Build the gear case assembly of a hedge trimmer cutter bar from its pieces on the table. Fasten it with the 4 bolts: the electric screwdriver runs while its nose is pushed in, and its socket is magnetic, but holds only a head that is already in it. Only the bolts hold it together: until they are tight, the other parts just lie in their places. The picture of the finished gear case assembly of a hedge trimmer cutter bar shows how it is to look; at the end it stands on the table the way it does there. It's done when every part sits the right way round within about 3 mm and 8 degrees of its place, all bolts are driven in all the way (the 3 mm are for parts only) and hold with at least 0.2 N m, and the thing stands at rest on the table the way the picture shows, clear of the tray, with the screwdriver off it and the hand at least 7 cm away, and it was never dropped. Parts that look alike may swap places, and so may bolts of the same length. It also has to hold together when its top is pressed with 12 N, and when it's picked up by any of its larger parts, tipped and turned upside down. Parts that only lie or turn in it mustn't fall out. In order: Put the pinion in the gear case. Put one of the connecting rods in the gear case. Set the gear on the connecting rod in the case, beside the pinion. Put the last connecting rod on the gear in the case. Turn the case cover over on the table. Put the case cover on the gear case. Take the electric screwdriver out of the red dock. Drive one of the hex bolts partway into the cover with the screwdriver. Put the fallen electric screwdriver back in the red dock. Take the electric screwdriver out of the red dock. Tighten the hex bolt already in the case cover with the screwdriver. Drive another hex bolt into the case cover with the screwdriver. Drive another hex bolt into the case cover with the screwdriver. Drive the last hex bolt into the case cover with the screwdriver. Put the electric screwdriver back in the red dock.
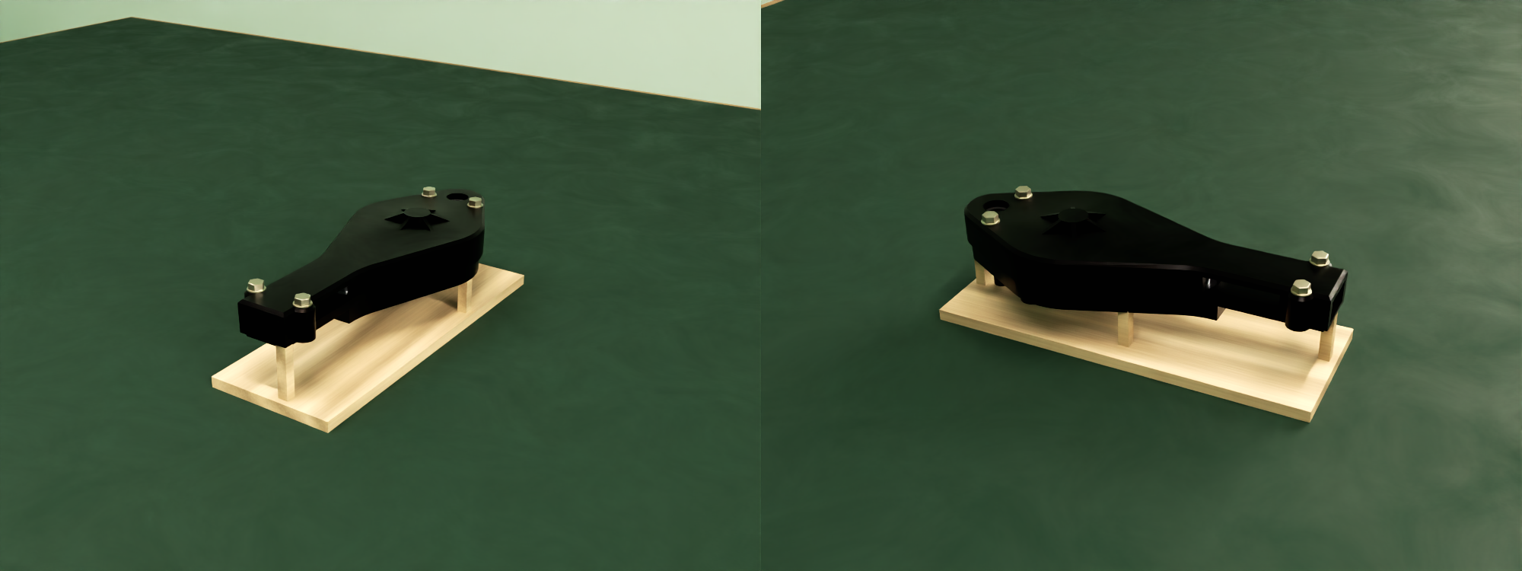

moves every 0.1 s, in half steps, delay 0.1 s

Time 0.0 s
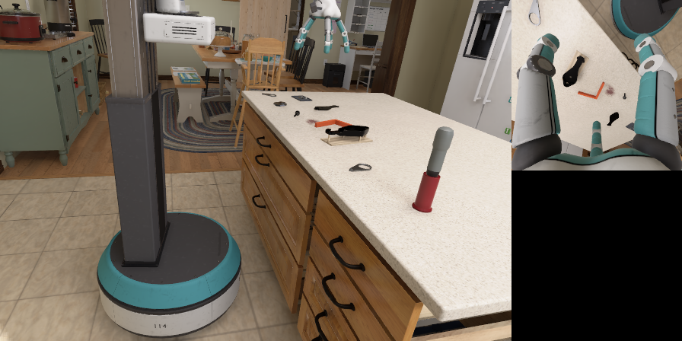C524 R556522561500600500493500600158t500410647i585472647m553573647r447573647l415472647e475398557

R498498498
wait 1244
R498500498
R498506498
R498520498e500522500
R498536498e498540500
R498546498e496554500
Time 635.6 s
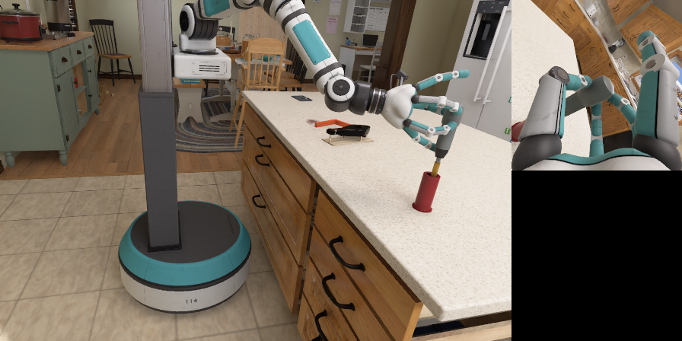C524 R613545439596507471471500404036t500474643i589471645m516520644r485520644l411471645e501482522

R498504502
R498506502
R496506502
R496504502
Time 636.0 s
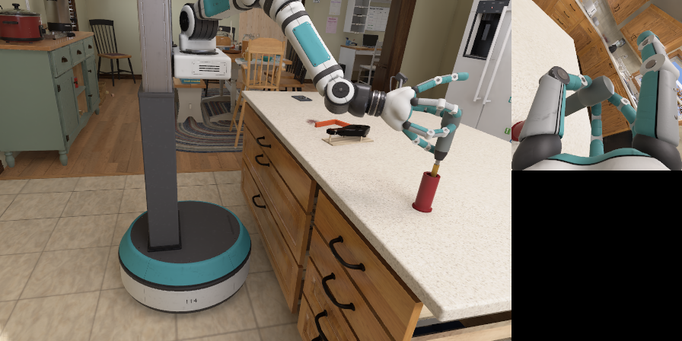C524 R613547439596507471471500404036t500474643i589471645m516520644r485520644l411471645e501483522

R496506502
R498508502
R498508500
R498506500
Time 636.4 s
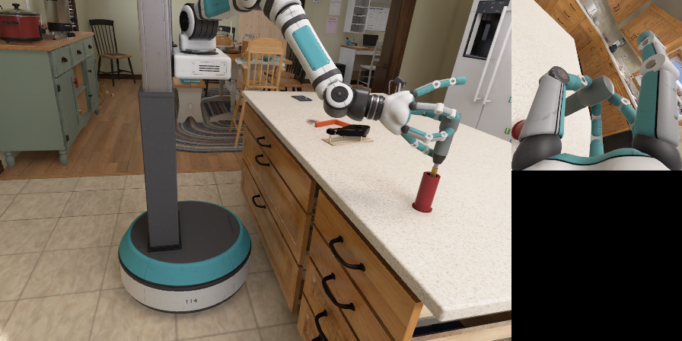C524 R613549439596507471471500404036t500474643i589471645m516520644r485520644l411471645e501485522

R496506500
R496508500
R498508500
R498506500
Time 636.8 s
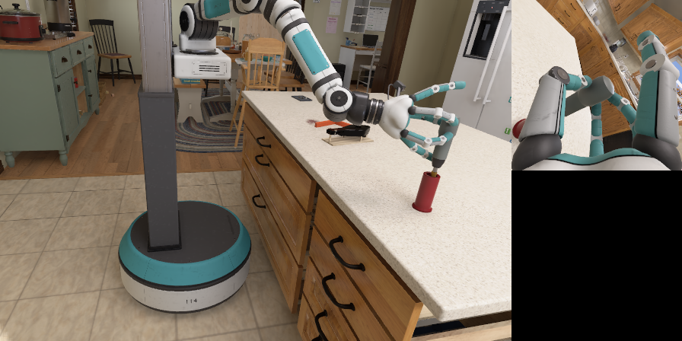C524 R613552439596507471471500404036t500474643i589471645m516520644r485520644l411471645e502487521

R498506502
R496506502
R496506502
R496506500
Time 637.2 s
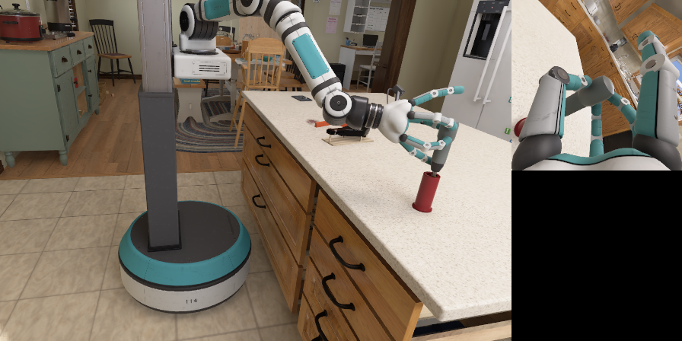C524 R613554439596507471471500404036t500474643i589471645m516520644r485520644l411471645e502489521

R498506502
R498506502
R498506504
R498506502
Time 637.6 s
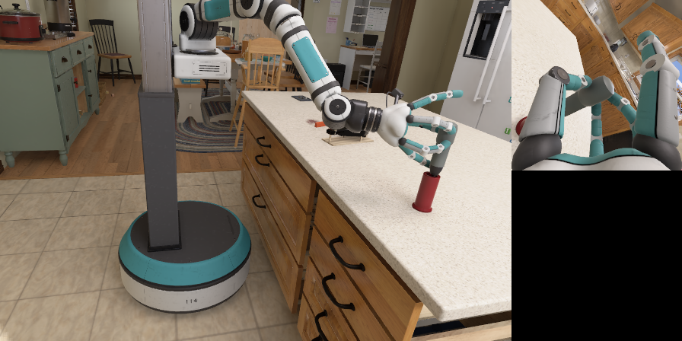C524 R613557439596507471471500404036t500474643i589471645m516520644r485520644l411471645e502491520

R498506502
R498508502t500527483
R498512500
R498496500
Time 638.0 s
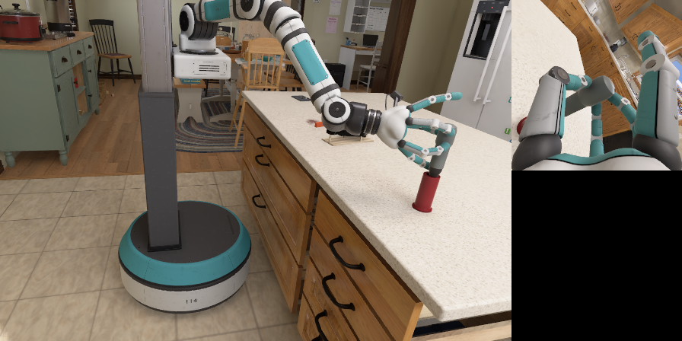C524 R613557439596506472471500404036t500474643i589471645m516520644r485520644l411471645e502492520

Rt500526483
Rt500527483
hold
hold
hold
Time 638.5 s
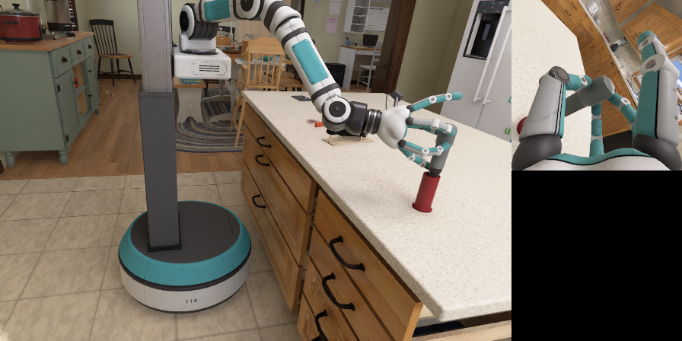C524 R613557439596507471471500404036t500474643i589471645m516520644r485520644l411471645e502491520

Rm498479490
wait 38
R498498502
R498500502
R498504502m497479490
R498506502
R498508502
R498510502
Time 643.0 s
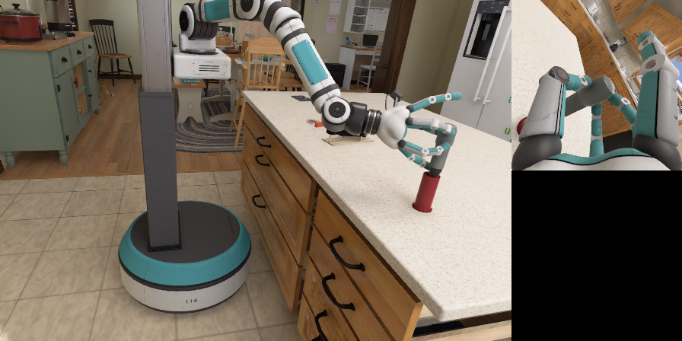C524 R613557439596506471471500404036t500474643i589471645m516520644r485520644l411471645e502492520

R498496502
hold
Rt500527482
hold
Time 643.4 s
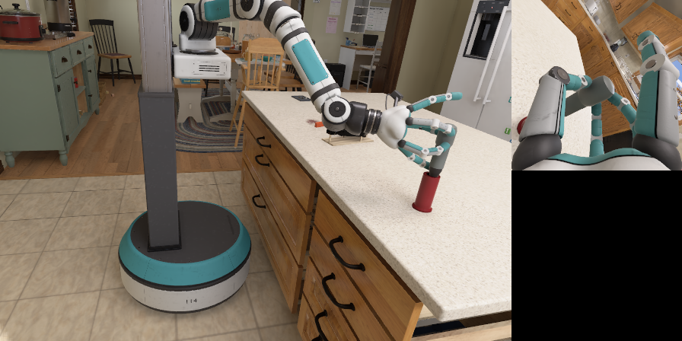C524 R613557439596507471471500404036t500474643i589471645m516520644r485520644l411471645e502491520

R498498502
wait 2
Rt500517490m498487494r501488495
Rt500503498m500498499r500498499
Rt500499500m500501500r499500500
R498498502m501501500r499501500
hold
Rt500500499m501500500r498500500
Rt500497500m503503500r497503500
Rt500489501i511496494m508510501r492510501l489497494
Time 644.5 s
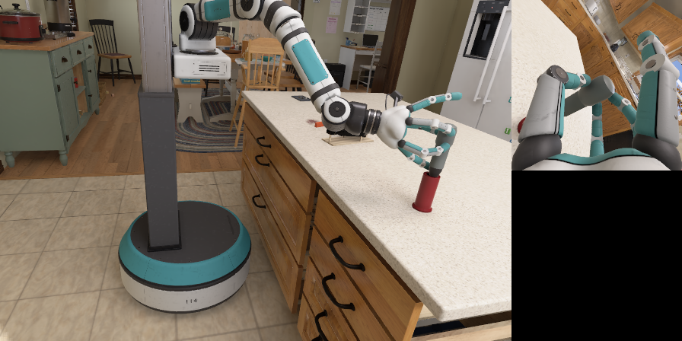C524 R613557439596507471471500404040t500471643i589471645m517522645r484522644l411471645e502491520

Rt500484503i516495491m509512502r490512502l484495491
Rt500488503i518494488m506510502r493510502l484495490
Rt500495502i512496491l487496491
Ri509497492l489497491
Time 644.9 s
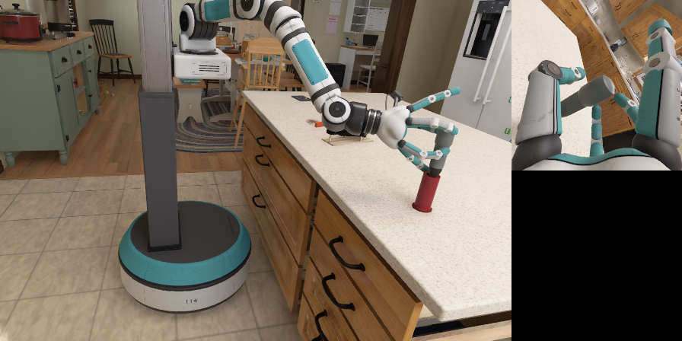C524 R613557439596507471471500404069t500456646i604466636m525533646r475533646l396466637e502491520

Ri506498495
hold
Ri502499498
hold
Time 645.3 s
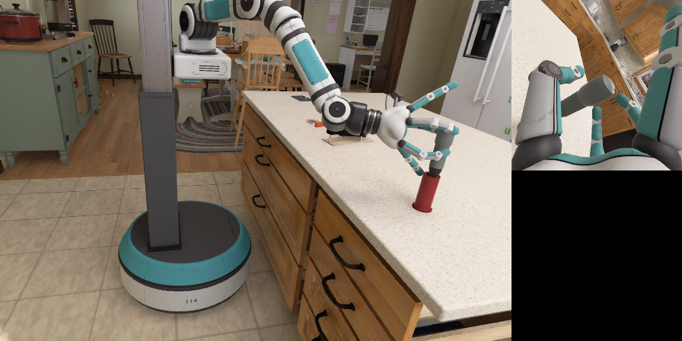C524 R613557439596507471471500404069t500457647i613464629m525534647r475534646l387464629e502491520

Ri501500499
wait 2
R492496502
R482492507
R466484510
R455478515
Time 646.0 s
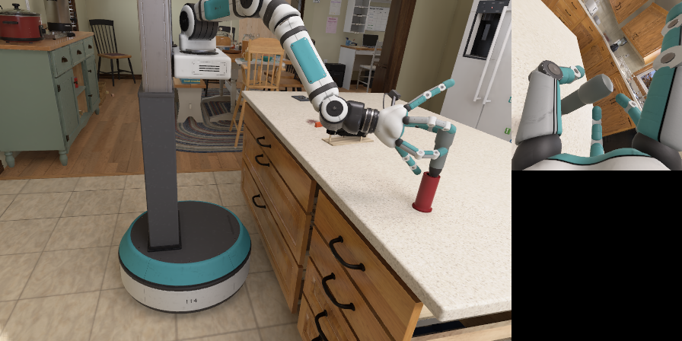C524 R609556440596507471471500404069t500457647i613464629m525534647r475534646l387464629e501487521

R453470515
R459460512
R472446510
R488432507
